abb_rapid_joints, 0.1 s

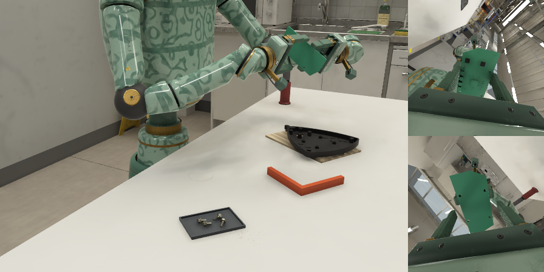R joints 21 22 -37 115 89 -37 -97, 434 37 272, 35 94 0, -46 17 -87, 90. L joints 40 13 -16 72 154 -123 85, 466 64 260, -34 -94 0, 47 -17 87, 69. Torso joints 349. Base. Camera 783 -1113 455, -46 82 -34, 87 49 0
T_ROB_R: MoveAbsJ [20.8,22.3,-36.6,115.3,89.2,-37.2,-97.4], vmax, fine, tool0;
T_ROB_R: g_MoveTo 90.1;
T_ROB_L: MoveAbsJ [39.9,12.8,-15.7,71.6,154.3,-123.3,84.5], vmax, fine, tool0;
T_ROB_L: g_MoveTo 68.6;
Set_torso [349.5];
Set_base [0.0,0.0,0.0];

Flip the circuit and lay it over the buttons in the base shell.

T_ROB_R: MoveAbsJ [20.9,22.2,-36.6,115.3,88.9,-37.2,-97.0], vmax, fine, tool0;
T_ROB_R: g_MoveTo 86.1;
T_ROB_L: g_MoveTo 58.7;
Set_base [0.0,-0.1,0.0];
